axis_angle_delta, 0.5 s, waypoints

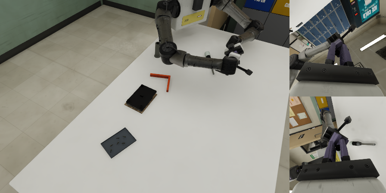R 574 -110 182, -40 85 -34, 14 -31 -94, 16. L 557 -87 166, 67 -74 2, 54 51 67, 17. Base. Camera 1080 -1011 865, -57 35 -74, 52 86 0

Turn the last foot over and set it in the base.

right position: 0.0 0.0 0.1; rotation: 0.86 -0.07 0.50 0.1; gripper: 0.0
left position: 0.0 0.0 -0.1; rotation: -0.92 0.40 0.03 0.5; gripper: 3.2
base: 0.0 0.0 0.0
